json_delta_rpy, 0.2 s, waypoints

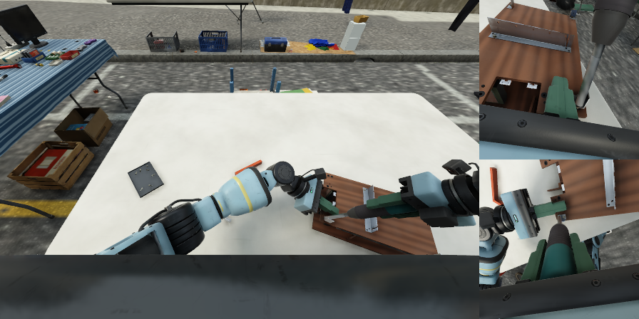R 313 -327 223, 20 40 -89, -36 -82 -45, 32. L 360 -290 94, -37 -83 -41, -91 41 -2, 0. Base. Camera 154 1 609, 62 0 -78, 0 -100 0

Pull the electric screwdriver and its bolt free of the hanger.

{"right": {"position": {"x": 4.0, "y": 2.9, "z": 0.2}, "rotation": {"roll": 1.3, "pitch": -0.3, "yaw": 0.1}, "grip": 0.00}, "left": {"position": {"x": 0.7, "y": 5.5, "z": -27.3}, "rotation": {"roll": 3.7, "pitch": -0.3, "yaw": -0.1}}, "base": {"forward": -0.1, "left": -0.2, "turn_left": -0.1}}
